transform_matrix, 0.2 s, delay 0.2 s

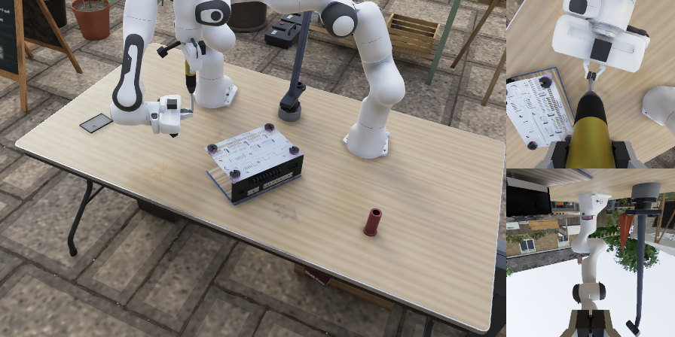R 403 -262 177, -50 87 0, -87 -50 0, 3. L 397 -253 378, 0 0 -100, -71 -71 0, 37. Camera 1611 505 1215, -68 -28 -68, -42 91 5
right matrix: -0.002 -0.866 -0.501 0.403 -0.002 -0.501 0.866 -0.262 -1.000 0.003 -0.001 0.177; gripper: 0.003
left matrix: 0.708 -0.706 0.002 0.397 -0.706 -0.708 -0.004 -0.253 0.004 0.001 -1.000 0.378; gripper: 0.037

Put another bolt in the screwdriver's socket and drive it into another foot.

right matrix: -0.003 -0.866 -0.500 0.403 -0.001 -0.500 0.866 -0.262 -1.000 0.003 0.001 0.178; gripper: 0.005
left matrix: 0.707 -0.707 -0.001 0.395 -0.707 -0.707 0.003 -0.257 -0.003 -0.002 -1.000 0.378; gripper: 0.000
